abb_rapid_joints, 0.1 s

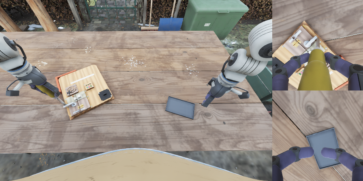R joints 104 48 -115 117 -73 1 17, 339 -319 117, -1 -1 -100, -77 64 0, 11, tips 0 -14 130, 0 13 131. L joints 118 54 -125 113 -71 9 45, 355 374 155, 0 -1 -100, 18 98 -1, 22, tips 0 18 145, 0 -20 146. Torso joints 492. Base. Head 0 57. Camera 92 1 587, 54 0 -84, 0 -100 0
T_ROB_R: MoveAbsJ [104.4,48.4,-114.5,117.3,-73.1,1.0,17.2], vmax, fine, tool0;
T_ROB_R: g_MoveTo 11.1;
T_ROB_R: Set_thumb [0.0,-14.2,130.1];
T_ROB_R: Set_index [0.0,13.5,130.6];
T_ROB_L: MoveAbsJ [118.4,53.9,-125.5,112.5,-71.4,9.2,45.0], vmax, fine, tool0;
T_ROB_L: g_MoveTo 21.7;
T_ROB_L: Set_thumb [0.0,18.5,145.5];
T_ROB_L: Set_index [0.0,-19.8,146.4];
Set_torso [491.7];
Set_base [0.0,0.0,0.0];
Set_head [-0.1,57.0];

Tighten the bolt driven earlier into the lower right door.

T_ROB_R: g_MoveTo 10.8;
T_ROB_R: Set_index [0.0,13.1,130.3];
T_ROB_L: MoveAbsJ [118.5,54.0,-125.3,113.6,-71.6,9.0,46.0], vmax, fine, tool0;
T_ROB_L: g_MoveTo 6.9;
T_ROB_L: Set_thumb [0.0,-12.9,128.9];
T_ROB_L: Set_index [0.0,24.1,119.6];
